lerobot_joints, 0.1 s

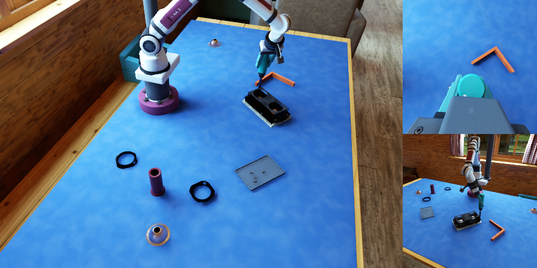R joints -12 37 88 7 76 -138, 397 188 160, -18 39 -90, 91 42 0, 33. Camera 486 -901 814, -22 67 -71, 95 31 0
{"j1.pos": -11.7, "j2.pos": 36.6, "j3.pos": 88.0, "j4.pos": 6.7, "j5.pos": 76.0, "j6.pos": -138.4, "grip.pos": 42}

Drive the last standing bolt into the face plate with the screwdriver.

{"j1.pos": -11.7, "j2.pos": 36.8, "j3.pos": 88.3, "j4.pos": 7.1, "j5.pos": 75.5, "j6.pos": -138.6, "grip.pos": 0}
